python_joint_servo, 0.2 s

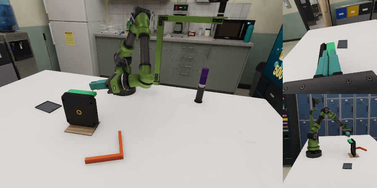R joints -50 35 -22 105 -89 109 -77, 373 19 201, 10 -97 -22, -99 -10 0, 5. Camera 877 353 468, -86 -22 -47, -26 96 3
arm.servo_j([-0.879, 0.608, -0.378, 1.833, -1.558, 1.905, -1.347])
arm.gripper.move(0.005)

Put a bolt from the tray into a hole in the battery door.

arm.servo_j([-0.906, 0.572, -0.404, 1.790, -1.557, 1.975, -1.455])
